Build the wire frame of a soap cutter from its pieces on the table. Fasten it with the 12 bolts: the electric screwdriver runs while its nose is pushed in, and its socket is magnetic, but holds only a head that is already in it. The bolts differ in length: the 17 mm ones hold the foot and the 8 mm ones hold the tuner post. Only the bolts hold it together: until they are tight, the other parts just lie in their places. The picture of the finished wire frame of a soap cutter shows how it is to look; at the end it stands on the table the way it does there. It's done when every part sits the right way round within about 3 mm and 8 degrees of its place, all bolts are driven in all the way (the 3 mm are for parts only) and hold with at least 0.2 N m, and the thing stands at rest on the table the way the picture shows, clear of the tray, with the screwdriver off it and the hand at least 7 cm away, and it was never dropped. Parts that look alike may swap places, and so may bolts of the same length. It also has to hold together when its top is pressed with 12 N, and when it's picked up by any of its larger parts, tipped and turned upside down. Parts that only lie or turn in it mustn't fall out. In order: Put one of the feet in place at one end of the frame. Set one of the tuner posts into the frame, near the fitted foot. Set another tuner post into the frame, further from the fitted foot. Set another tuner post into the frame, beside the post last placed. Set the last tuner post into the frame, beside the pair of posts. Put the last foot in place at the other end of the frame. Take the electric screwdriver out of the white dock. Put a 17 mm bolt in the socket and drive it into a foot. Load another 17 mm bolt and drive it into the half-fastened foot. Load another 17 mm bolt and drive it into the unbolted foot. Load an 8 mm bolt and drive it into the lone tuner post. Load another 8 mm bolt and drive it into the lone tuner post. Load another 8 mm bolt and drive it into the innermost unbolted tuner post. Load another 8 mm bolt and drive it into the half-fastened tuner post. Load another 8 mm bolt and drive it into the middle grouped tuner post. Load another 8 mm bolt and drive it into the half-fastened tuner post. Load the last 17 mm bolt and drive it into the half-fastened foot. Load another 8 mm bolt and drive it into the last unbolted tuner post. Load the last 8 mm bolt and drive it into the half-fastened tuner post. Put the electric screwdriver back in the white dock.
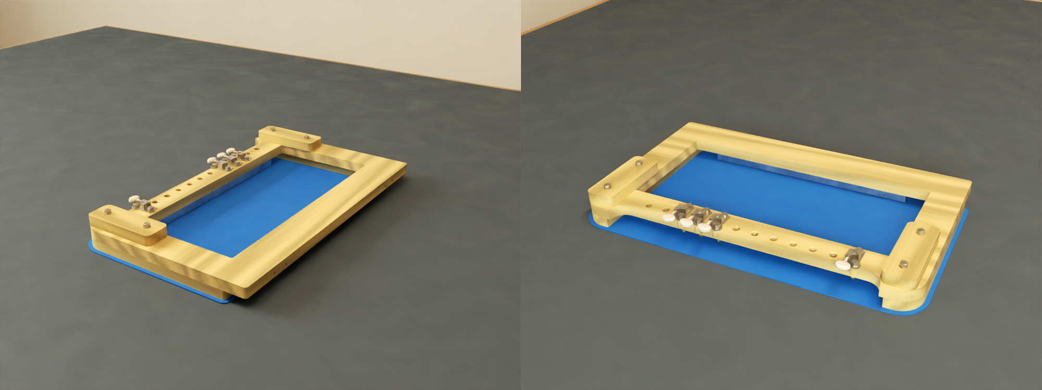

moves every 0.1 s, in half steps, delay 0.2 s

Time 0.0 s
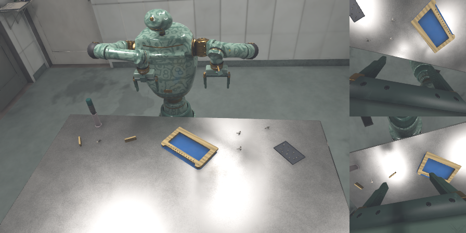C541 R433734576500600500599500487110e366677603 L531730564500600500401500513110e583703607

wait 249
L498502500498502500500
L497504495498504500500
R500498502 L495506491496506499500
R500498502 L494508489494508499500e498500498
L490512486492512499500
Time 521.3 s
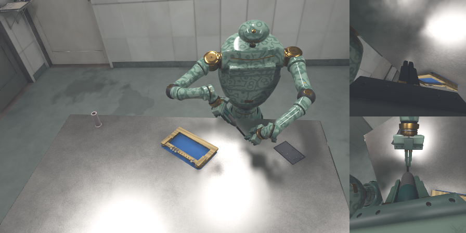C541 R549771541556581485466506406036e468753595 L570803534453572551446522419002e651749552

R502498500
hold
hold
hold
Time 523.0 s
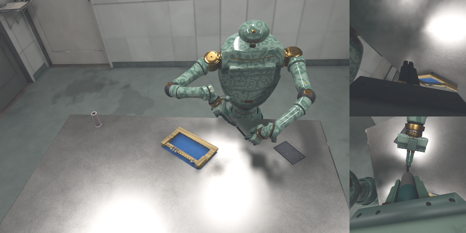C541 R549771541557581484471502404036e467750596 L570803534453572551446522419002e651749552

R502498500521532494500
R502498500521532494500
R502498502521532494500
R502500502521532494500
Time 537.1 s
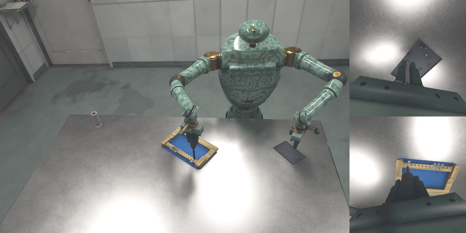C541 R494777508499600498408500539036e477728580 L637809517501600500442501418011e689730560

R498512502
hold
hold
R500512500
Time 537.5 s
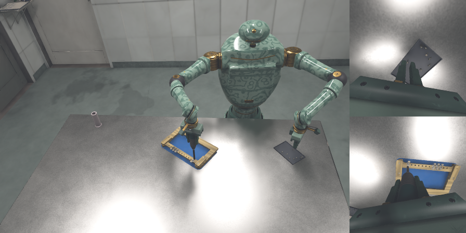C541 R494778508499600498408500539036e477728580 L637809517501600500442501418011e689730560

hold
hold
hold
hold
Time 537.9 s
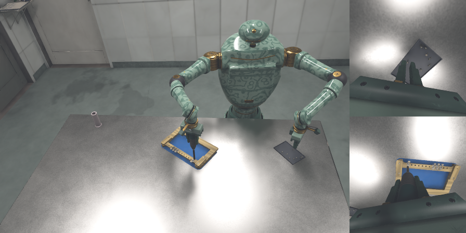C541 R494778508499600498408500539036e477728580 L637809517501600500442501418011e689730560

R500512502
hold
hold
R498512500
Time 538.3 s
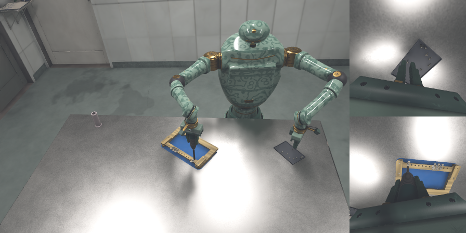C541 R494778508499600498408500540036e477728580 L637809517501600500442501418011e689730560

hold
hold
hold
hold
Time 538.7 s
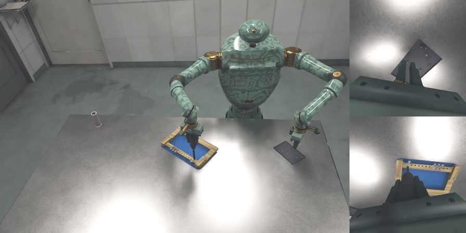C541 R494778508499600498408500539036e477728580 L637809517501600500442501418011e689730560

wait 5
Re498492502
hold
R500490502
R500466502
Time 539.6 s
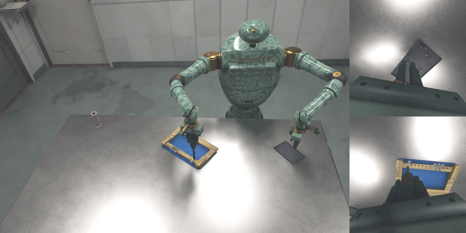C541 R493778508500600498408500540036e477727580 L637809517501600500442501419011e689730560

R500464502
R502472502
R502488502
hold
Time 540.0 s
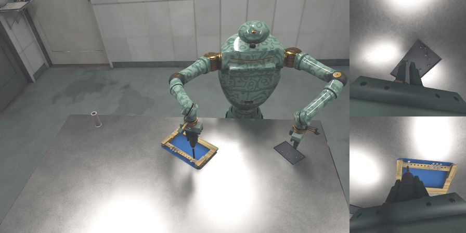C541 R493773508499600498408500539036e477724580 L636809517502600500442501418011e690730559

hold
hold
R502496502
hold
hold
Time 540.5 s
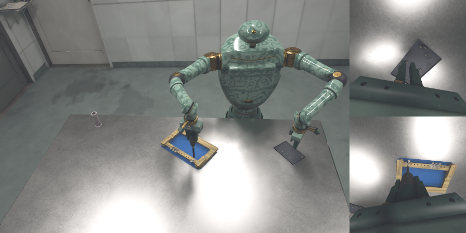C541 R493772508499600498408500539036e477723580 L636809517501600500442501418011e690730560

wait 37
L500500502500498502500
L498500502500494502500
L497502504500488500500
L495506503500480500500
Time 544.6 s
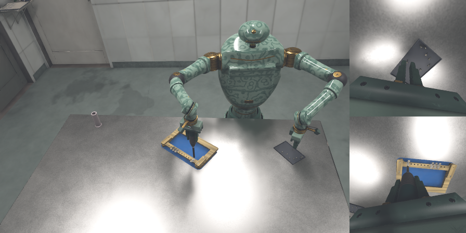C541 R493772508499600498408500539036e477723580 L636809517501600500443501418011e690730560

L493508503500472500500
L493510503500466500500
L493512505498464500500
L491512507498466500500
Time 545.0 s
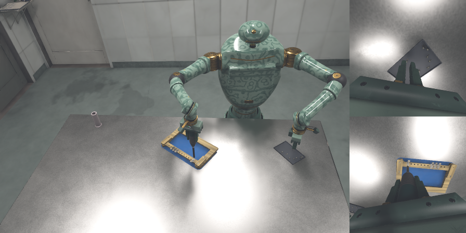C541 R493772508499600498408500539036e477723580 L635811517501600500458501409011e689731559

L491512507500470500500
L495512505500474500500
L497512504500482500500
L498512502500490500500
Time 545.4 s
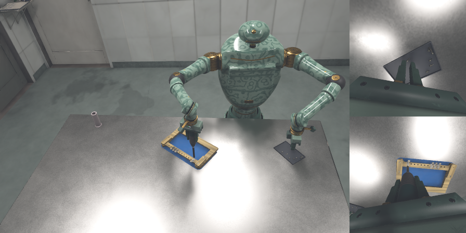C541 R493772508499600498408500539036e477723580 L633814518501600500481500402011e688734559

L500510500
L500508502
L500506502
L500504502
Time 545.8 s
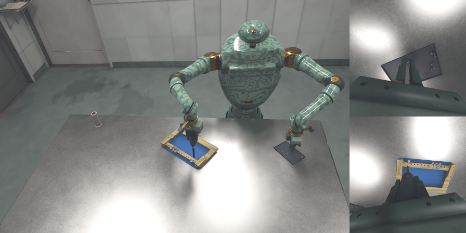C541 R493772508499600498408500539036e477723580 L633817518501600500488500401011e687736558

L500502500
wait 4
L502500502
hold
hold
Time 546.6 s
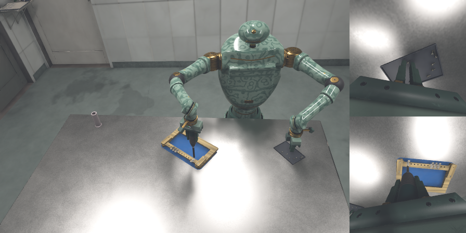C541 R493772508499600498408500539036e477723580 L633817518501600500488500401011e687737558

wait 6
L500500500500500500497
hold
L500500502500500500497
hold
hold
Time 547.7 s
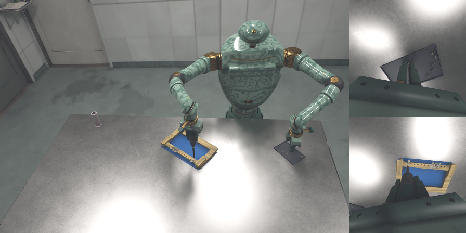C541 R493772508499600498408500539036e477723580 L633817518501600500488500401007e687737558

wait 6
L500500500
L498500500
L492500497
L489500496
L489498494
L489498494
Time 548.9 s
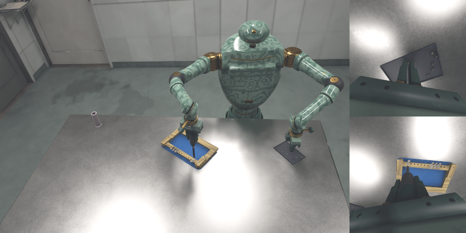C541 R493772508499600498408500539036e477723580 L632817518501600500488501401006e687737558

L490498496
hold
hold
L500498502498500500505
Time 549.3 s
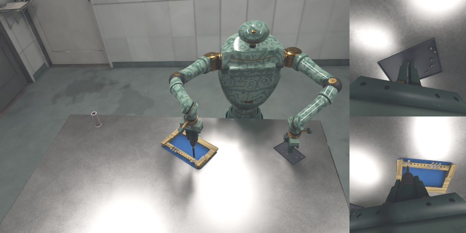C541 R493772508499600498408500539036e477723580 L630817517501600500488501401006e684737557

hold
L500498500500500500500
hold
hold
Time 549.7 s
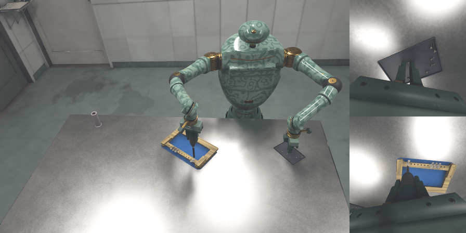C541 R493772508499600498408500539036e477723580 L629817517501600500488500401011e684737557

L502500502
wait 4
L500496502
L500494502
L500490500
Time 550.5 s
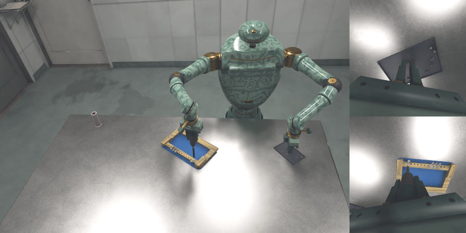C541 R493772508499600498408500539036e477723580 L630817517501600500488500401011e684737557

L502488500500502500503
L502484500500508500500
L504482501500514500495
L506482499500520500500
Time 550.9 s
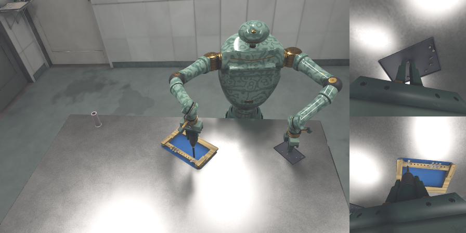C541 R493772508499600498408500539036e477723580 L630816517501600500487500401014e684736557

L511484498500528500500
L513486496500534500500
L513486496500536500500
L511486496500536500500
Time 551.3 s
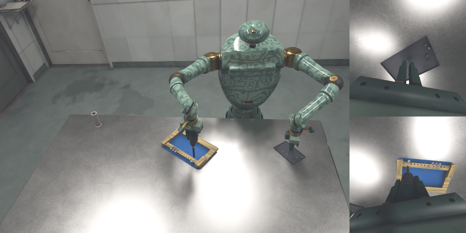C541 R493772508499600498408500539036e477723580 L631812516501600500472500404008e685733557

L511488496500532500500
L511492496500526500500
L509492497500520500500
L504494501500512500500
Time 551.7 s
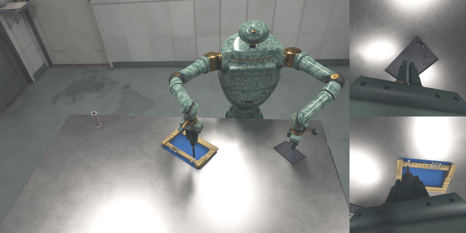C541 R493772508499600498408500539036e477723580 L633810515501600500448501414008e687731558

hold
hold
L502498500500500500500
hold
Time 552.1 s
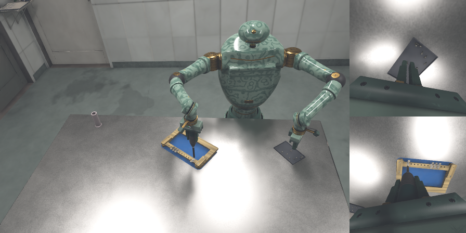C541 R493772508499600498408500539036e477723580 L634809515501600500440501420008e687730558

hold
L500500502
hold
hold
hold
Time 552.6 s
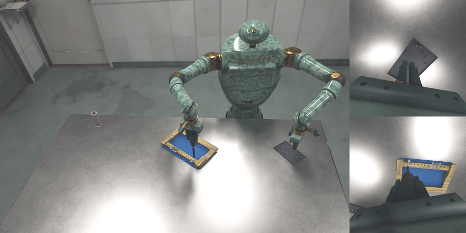C541 R493772508499600498408500539036e477723580 L635809515501600500440501420008e687730558

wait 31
L500500502
L500508502500498500500
L500514502500496500500
L500520502500494500500
L500522502500492500500
L499522504500494500500
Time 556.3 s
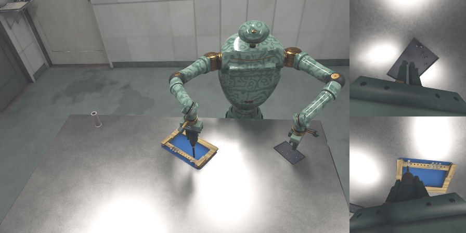C541 R493772508499600498408500539036e477723580 L634811515501600500441501419008e687731558

L499518504500496500500
L502514502
L502510500
L500506500
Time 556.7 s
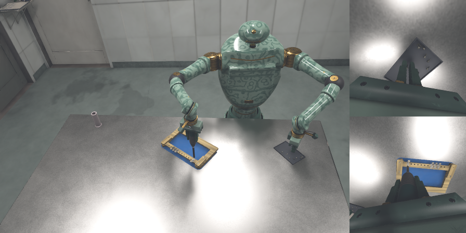C541 R493772508499600498408500539036e477723580 L634816515501600501445501417008e686735558

L500504502
hold
L500500502
hold
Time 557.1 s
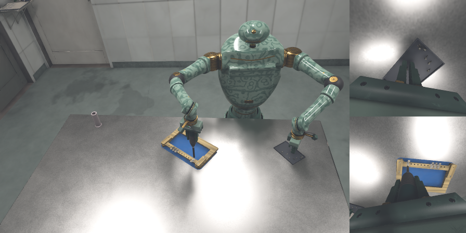C541 R493772508499600498408500539036e477723580 L634817515501600500445501417008e686735558

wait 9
L500500502500500502497
hold
L500500502498500500497
hold
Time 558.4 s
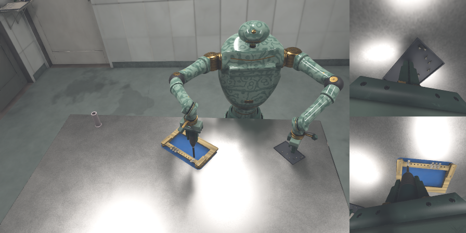C541 R493772508499600498408500539036e477723580 L634817515501600500445501417002e686735558

hold
L502500502502500500504
hold
hold
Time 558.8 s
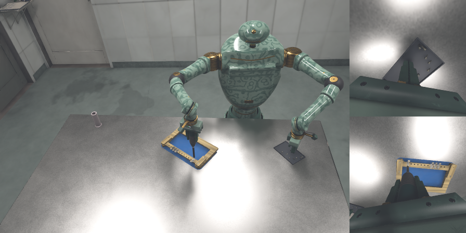C541 R493772508499600498408500539036e477723580 L634817515501600500445500417002e686735558

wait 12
R500494502 L500498500
R500490502 L502494500
R500484502 L502488500
R500480502 L500480502
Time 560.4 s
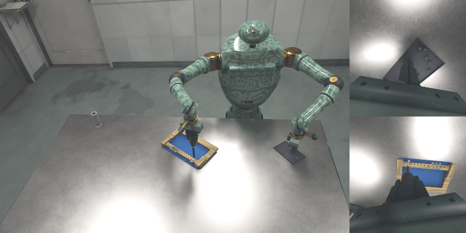C541 R493772508499600498408500539036e477723580 L634817515501600501445501417002e686735558

R506476503 L489474502500498502500
R513472506498500498500 L479470503501498506500
R528470513495502491500 L459468503504498513500
R545474520492502485500 L436468505507496517500
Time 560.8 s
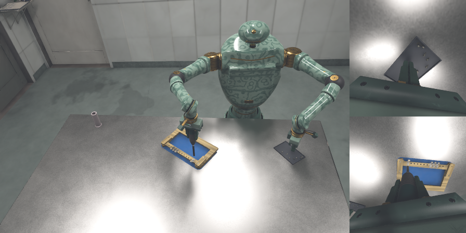C541 R494768508499600498408500539036e477722580 L633813515500600500446500416002e686733558

R568480528492502478500 L413472508510492524500
R587484535489504472500 L397474509513490531500
R598484541487506467500 L391474510514490535500
R602482544488504465500 L389472509514490535500
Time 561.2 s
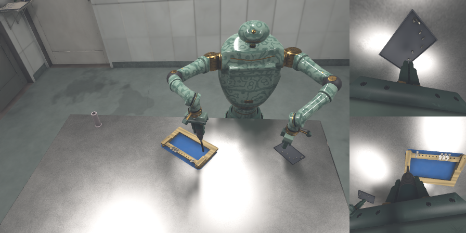C541 R506764513512599492410515541035e474722584 L617807516485599506449498414002e682734556

R604482544488504465500 L387470511516490535500
R606486542488504465500 L387470509516490535500
R601486540488504465500 L395472508515492531500
R589486536489504470500 L410474507514492527500
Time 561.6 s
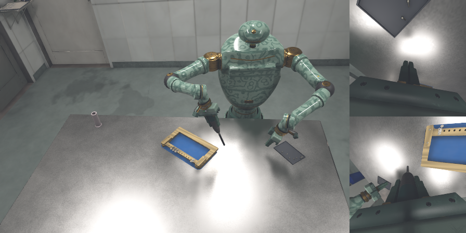C541 R528761522535592482418540541035e468730589 L593801518460590516457496410002e674739553

R573492527492502476500 L430480506510494522500
R556500518495500483500 L453486504507496517500
R535506508 L474492500505498509500
R520510503
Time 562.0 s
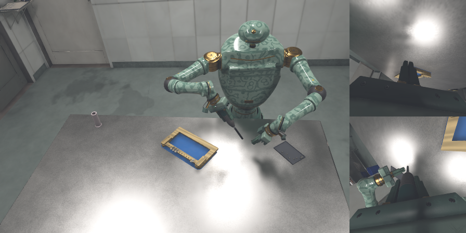C541 R545759528552582475429558540035e467737591 L576796519444580521461498408002e664745552

R510506502500500498500 L498498502500498502500
R506504501
hold
hold
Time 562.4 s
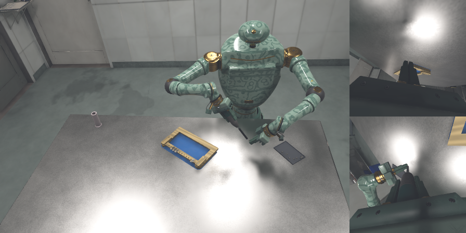C541 R549761529554580475430560540036e468739590 L573796519441578522463498407002e662746552

hold
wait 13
R504498501
R506504499
R509506497
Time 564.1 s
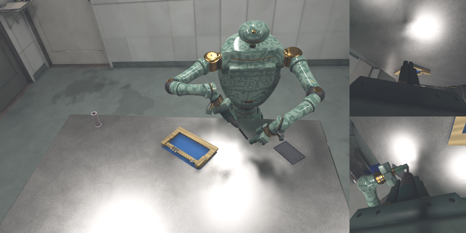C541 R550762529554580475430560540036e468740590 L573796519441578522463498407002e662747552

R507506497
R504502499
R504500501 L500496502
hold
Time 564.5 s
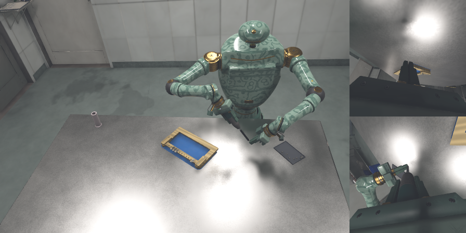C541 R551764528554580475430560540036e469741589 L573796519441578522463498407002e662747552

R502498502
R502500500
hold
hold
hold
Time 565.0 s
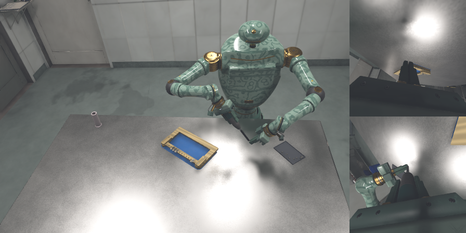C541 R552764528554580475430560539036e470741588 L573796519442578522463498407002e662746552

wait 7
Re504514501
hold
L500498502
hold
